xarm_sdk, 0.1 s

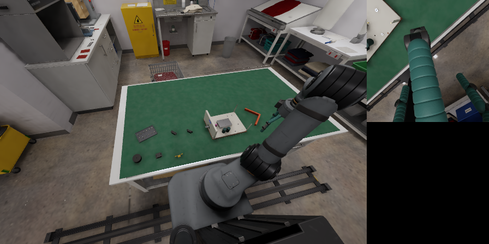R 282 -442 217, 0 1 -100, -1 -100 -1, 128. Base. Camera 12 152 815, 58 -13 -80, -22 -98 0
arm.set_servo_cartesian([282.4, -442.3, 216.6, -179.6, 0.1, -0.3])
arm.set_gripper_position(850)
base.move(0.0, 0.0, 0.0)

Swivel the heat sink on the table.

arm.set_servo_cartesian([282.8, -442.1, 207.4, -179.6, -0.2, -0.3])
